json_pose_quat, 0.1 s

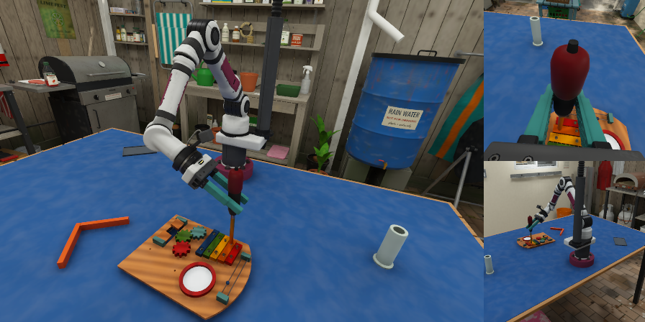R 396 169 165, 0 86 -51, 100 0 0, 29. Camera 786 292 485, -85 -28 -46, -34 94 7
{"arm": {"position": [0.396, 0.169, 0.165], "rotation": [0.349, -0.615, -0.614, -0.349], "gripper": 0.029}}

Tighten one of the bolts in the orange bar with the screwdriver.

{"arm": {"position": [0.396, 0.169, 0.164], "rotation": [0.349, -0.615, -0.615, -0.349], "gripper": 0.019}}
